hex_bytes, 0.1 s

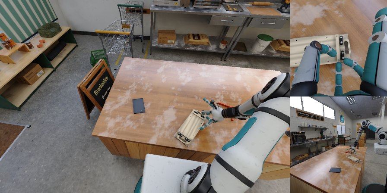R 446 829 480, -42 81 40, 87 48 -7, 28, tips 0 -22 133, 113 -36 129, 13 18 133, -13 18 133, -113 -37 129. Base. Camera 900, 0 78 62, 100 0 0

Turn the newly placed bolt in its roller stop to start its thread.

8117ED7FA77776B64AD2F800800800800800800800800800800800800800800800800800800
